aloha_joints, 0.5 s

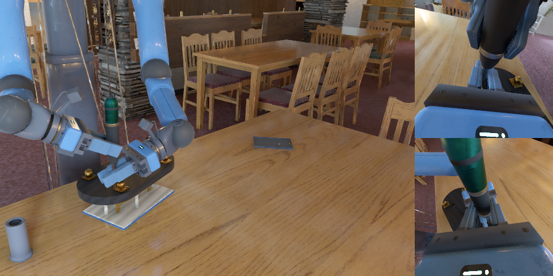R joints 12 12 92 63 -100 102, 527 -107 216, 11 87 -48, 99 -14 -3, 30. L joints -17 18 63 75 -68 88, 526 -128 139, 6 -95 -29, -100 -7 3, 14. Torso joints 724. Base. Camera 1291 -403 573, -74 55 -38, 58 81 3
[-0.297, 0.310, 1.095, 1.303, -1.185, 1.537, 0.15, 0.201, 0.216, 1.600, 1.103, -1.751, 1.781, 0.32, 0.724, 0.000, 0.000, 0.000]

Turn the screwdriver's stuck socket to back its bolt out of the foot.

[-0.304, 0.284, 1.135, 1.291, -1.136, 1.573, 0.00, 0.209, 0.218, 1.587, 1.119, -1.749, 1.777, 0.00, 0.724, 0.000, 0.000, 0.000]
